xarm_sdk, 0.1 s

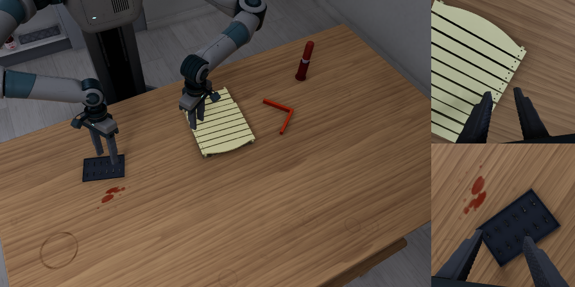R 597 -213 70, 25 -12 -96, -87 -45 -17, 68. L 633 121 117, 0 0 -100, 51 -86 0, 36. Base. Camera 1363 -198 1133, -50 27 -82, 46 89 2
right.set_servo_cartesian([597.0, -212.5, 69.6, -169.8, -12.4, -64.8])
right.set_gripper_position(448)
left.set_servo_cartesian([632.7, 121.0, 116.7, -179.9, 0.2, 30.6])
left.set_gripper_position(240)
base.move(0.0, 0.0, 0.0)

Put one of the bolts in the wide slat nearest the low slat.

right.set_servo_cartesian([595.7, -208.1, 61.6, -171.6, -20.7, -47.0])
right.set_gripper_position(425)
left.set_servo_cartesian([632.7, 120.9, 116.8, -179.9, 0.1, 30.6])
